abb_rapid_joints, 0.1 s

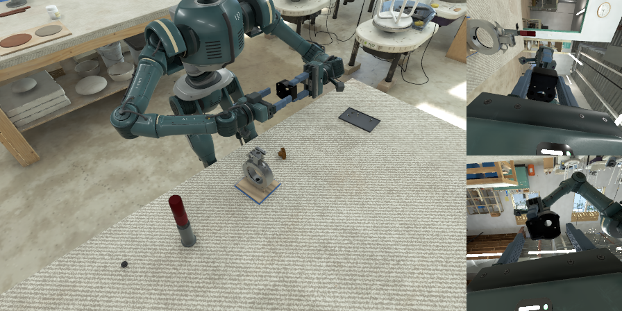R joints 64 53 -72 106 -17 40 -99, 439 -41 286, 0 100 0, -99 0 -17, 84. L joints 42 34 -38 101 -54 53 18, 460 13 289, -1 -100 0, -18 0 98, 49. Torso joints 357. Base. Camera 973 -618 836, -56 40 -73, 63 78 -5
T_ROB_R: MoveAbsJ [63.7,53.4,-72.2,106.0,-16.9,39.9,-98.8], vmax, fine, tool0;
T_ROB_R: g_MoveTo 84.0;
T_ROB_L: MoveAbsJ [42.2,34.4,-38.5,100.8,-54.4,52.6,18.0], vmax, fine, tool0;
T_ROB_L: g_MoveTo 48.6;
Set_torso [356.7];
Set_base [0.0,0.0,0.0];

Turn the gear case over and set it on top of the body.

T_ROB_L: MoveAbsJ [42.2,34.4,-38.6,101.0,-54.5,52.2,18.3], vmax, fine, tool0;
T_ROB_L: g_MoveTo 42.5;
Set_base [0.0,-0.1,0.0];
